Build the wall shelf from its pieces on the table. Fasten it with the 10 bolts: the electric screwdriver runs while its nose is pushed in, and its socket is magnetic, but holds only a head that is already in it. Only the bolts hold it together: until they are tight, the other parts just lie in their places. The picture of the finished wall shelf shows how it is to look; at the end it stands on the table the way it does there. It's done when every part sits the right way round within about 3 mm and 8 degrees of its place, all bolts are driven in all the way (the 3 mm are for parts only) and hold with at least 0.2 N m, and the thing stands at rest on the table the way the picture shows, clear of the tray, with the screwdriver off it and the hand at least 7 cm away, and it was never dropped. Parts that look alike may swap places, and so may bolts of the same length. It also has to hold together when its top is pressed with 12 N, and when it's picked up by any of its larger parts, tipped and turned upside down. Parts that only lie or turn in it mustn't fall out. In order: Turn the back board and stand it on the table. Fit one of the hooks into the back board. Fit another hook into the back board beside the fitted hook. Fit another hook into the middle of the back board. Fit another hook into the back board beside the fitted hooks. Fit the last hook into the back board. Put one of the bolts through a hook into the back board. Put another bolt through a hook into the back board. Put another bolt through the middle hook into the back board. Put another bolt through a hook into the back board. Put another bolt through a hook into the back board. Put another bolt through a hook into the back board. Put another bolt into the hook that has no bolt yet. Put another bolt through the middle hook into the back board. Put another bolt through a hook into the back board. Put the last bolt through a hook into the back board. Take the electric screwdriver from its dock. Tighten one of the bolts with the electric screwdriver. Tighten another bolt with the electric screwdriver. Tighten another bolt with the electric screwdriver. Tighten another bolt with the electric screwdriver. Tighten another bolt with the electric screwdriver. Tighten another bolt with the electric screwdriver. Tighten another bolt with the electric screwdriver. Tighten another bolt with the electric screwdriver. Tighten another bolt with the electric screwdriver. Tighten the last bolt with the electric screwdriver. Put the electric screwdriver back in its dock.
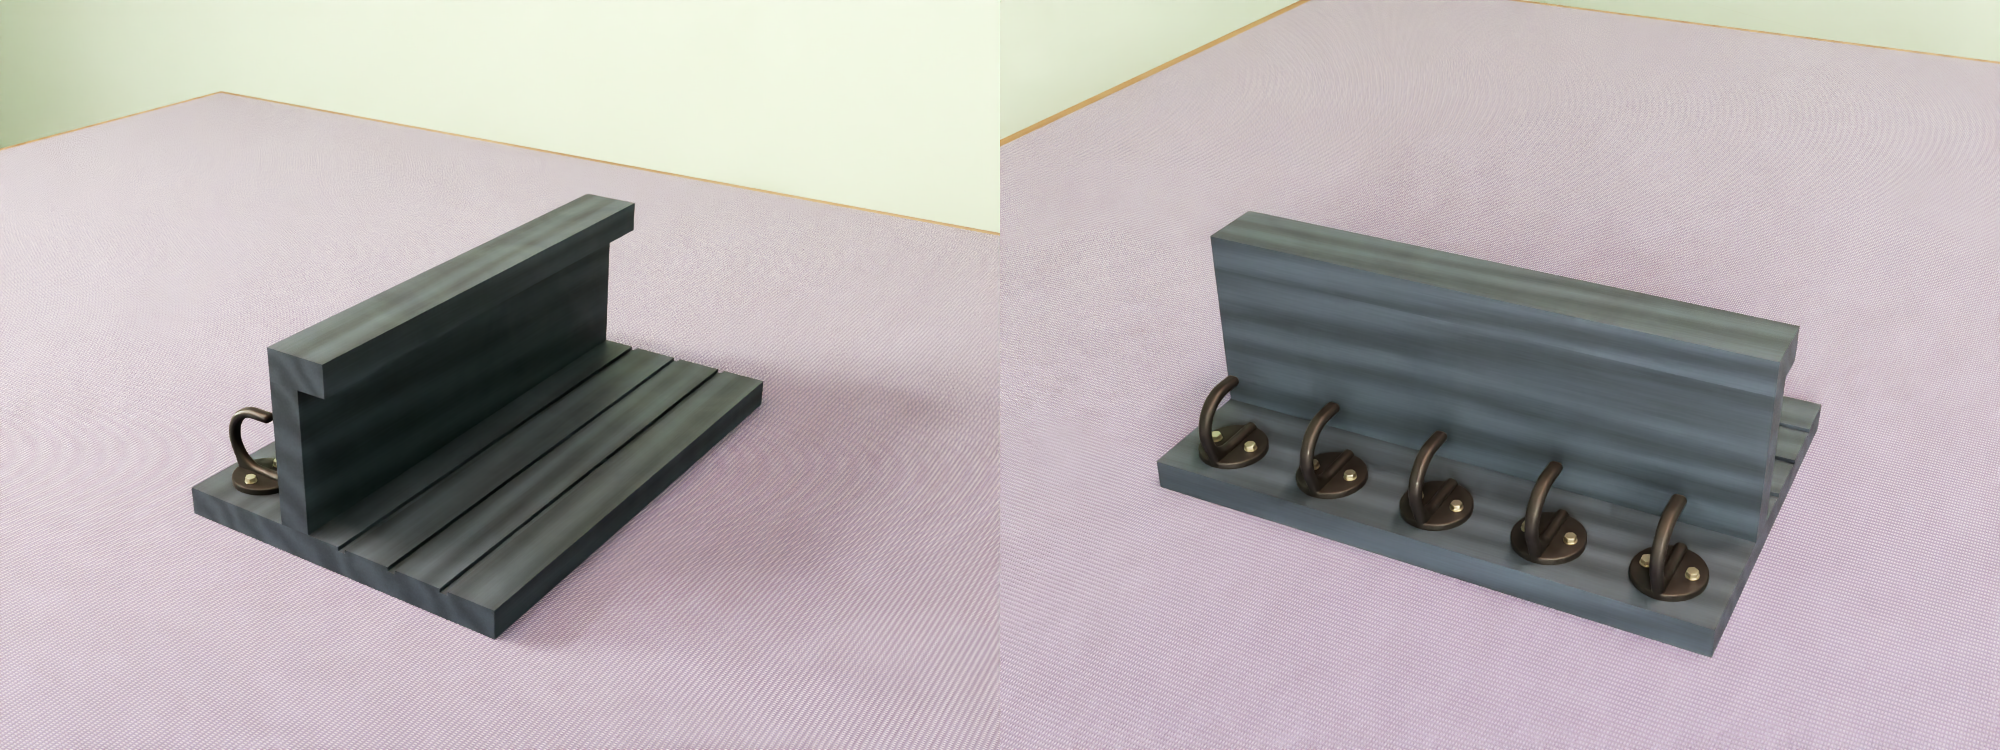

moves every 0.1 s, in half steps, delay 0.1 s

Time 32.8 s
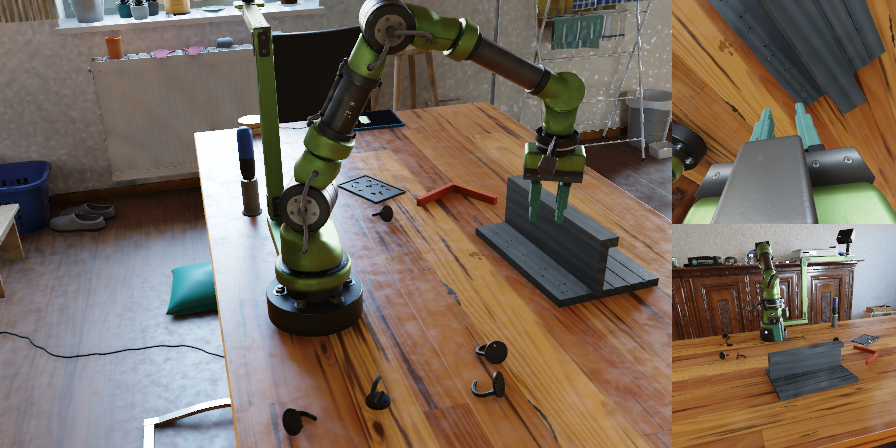C527 R584642524498600509596504474025e515552510

R456518413505550509500
R456518413505550509500
R454518412507550510500
R453520413505550512500
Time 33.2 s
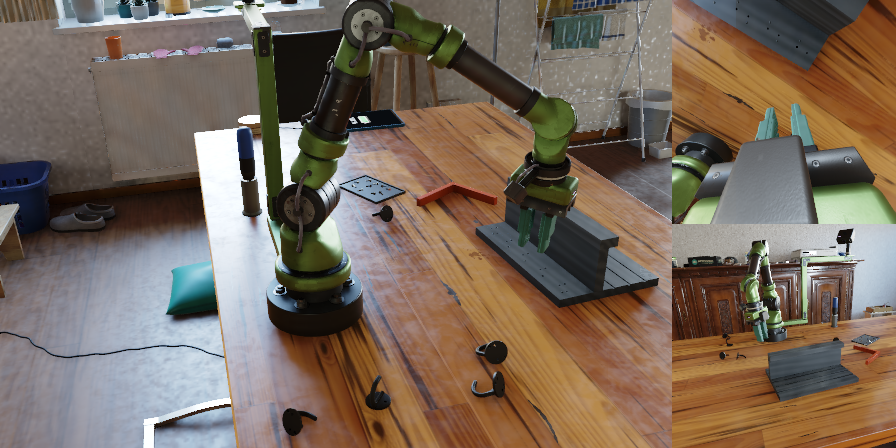C527 R574646505497599515580511441022e509550507

R451524414505550512500
R451530417505548512500
R453536419506548513500
R457540426504546513500
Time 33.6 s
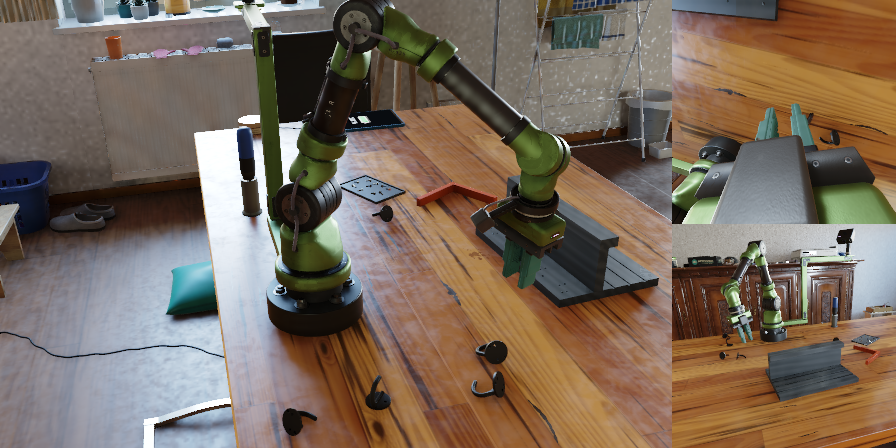C527 R564651487496598521552520417022e508550502

R464544440502540511500
R472544458502530509500
R481540477503518506500
R491532490500510503500
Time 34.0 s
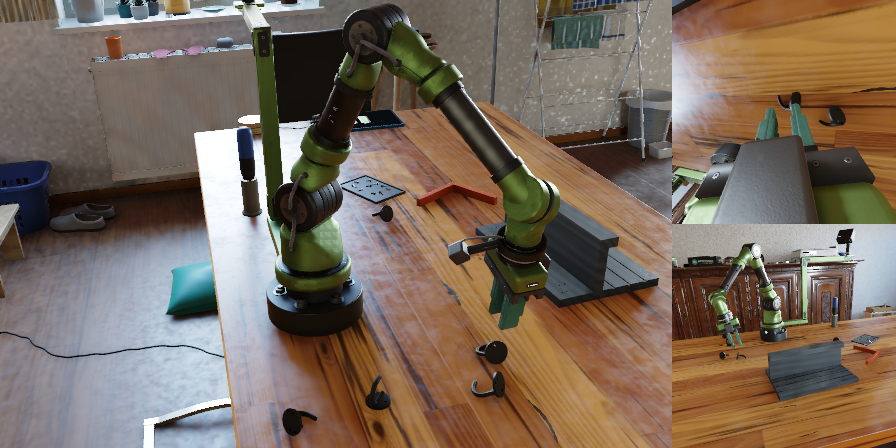C527 R556660474495597525524526406022e512554495

hold
hold
hold
hold
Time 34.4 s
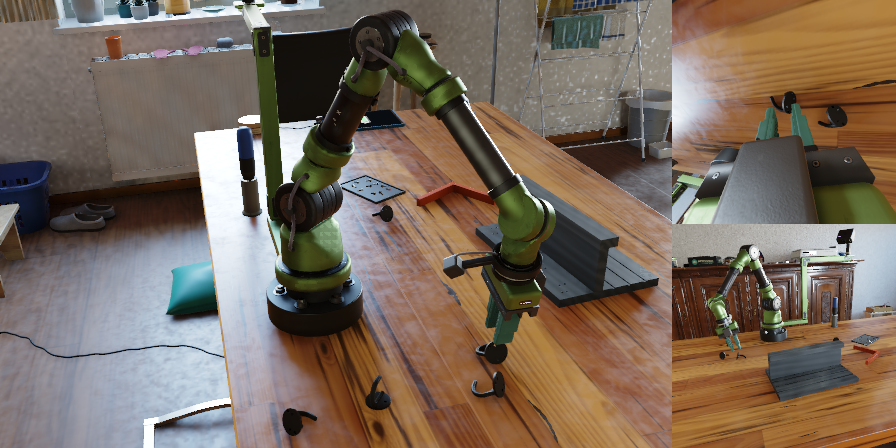C527 R555664473495597525519526405022e514555493

R500500500
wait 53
R500504500
R499512501
R498520504
R497526506
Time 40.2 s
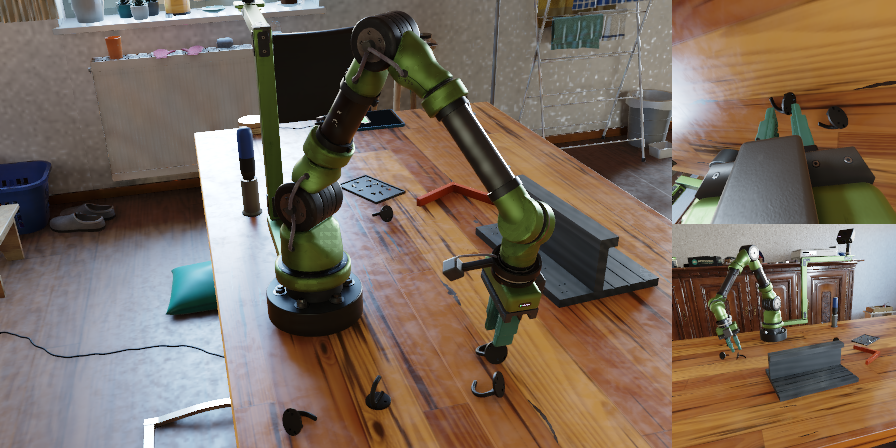C527 R555665473495597525519526405022e514555493

R497528506
R498524504
R500516503
hold
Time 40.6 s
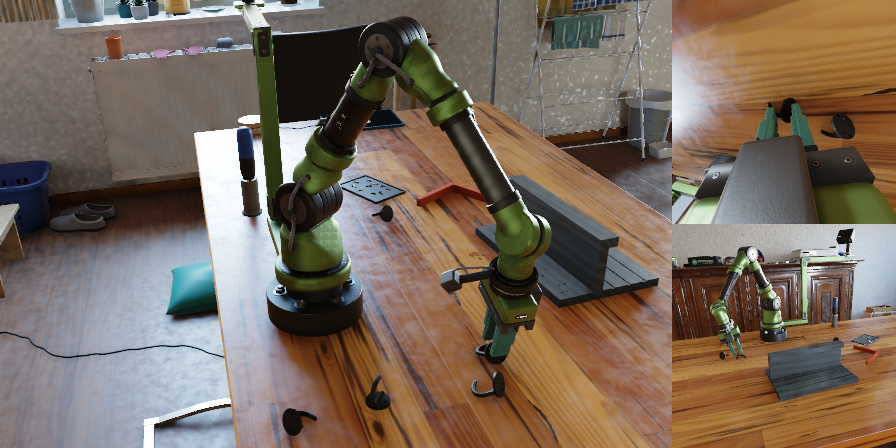C527 R554671474495597525519526405022e517557491

hold
R500500500500500500478
hold
hold
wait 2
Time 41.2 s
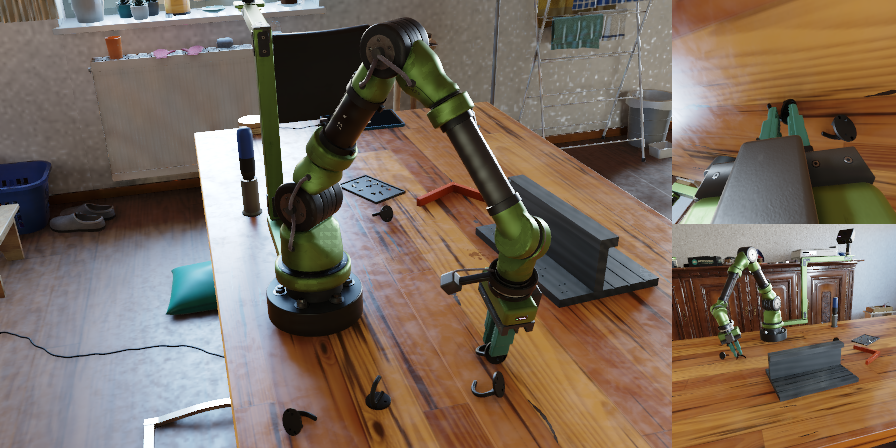C527 R554671474495597525519526405010e517557491

hold
hold
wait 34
R500500500
R500494500
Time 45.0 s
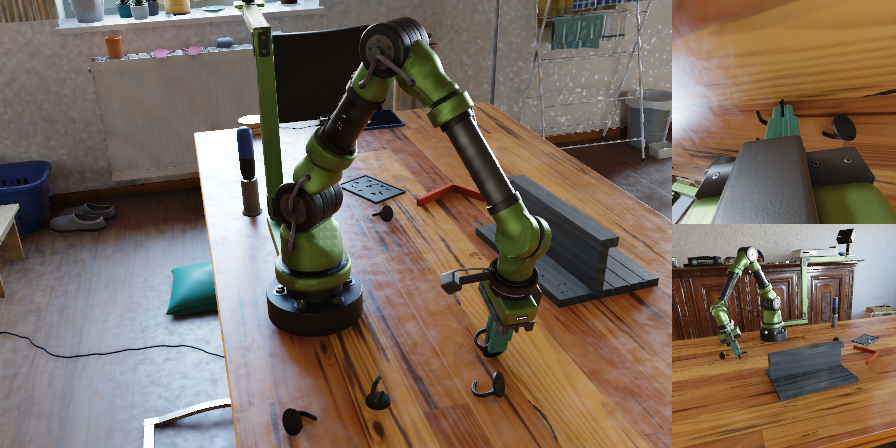C527 R554671474495597526519526405003e517557491

R501486501503502500500
R507472507508504500500
R516464518516506499500
R528464537527508500500
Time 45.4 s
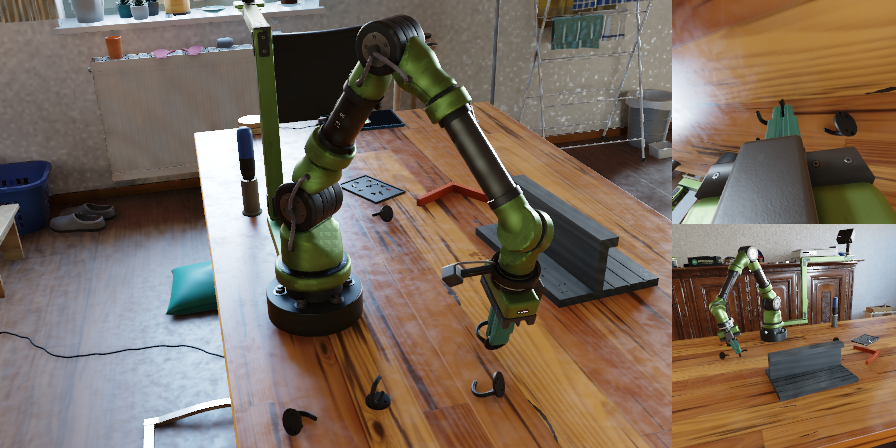C527 R555667475495595529517530406003e516556492

R539472554538514500500
R551484570547516501500
R559498576552518501500
R565510577554516502500
